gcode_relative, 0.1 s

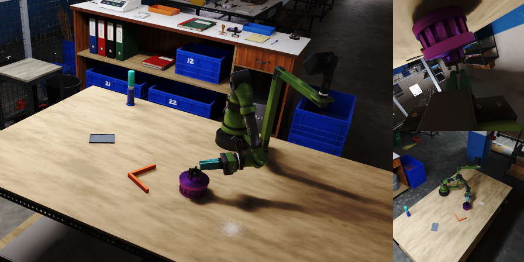R 296 317 117, 96 -24 -16, 27 94 20, 11. Camera 853 1462 948, -36 -80 -47, -93 36 10

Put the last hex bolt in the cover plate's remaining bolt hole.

G91 G1 X0.1 Y2.6 Z-0.9 A-2.7 B0.8 C0.4 S7.2
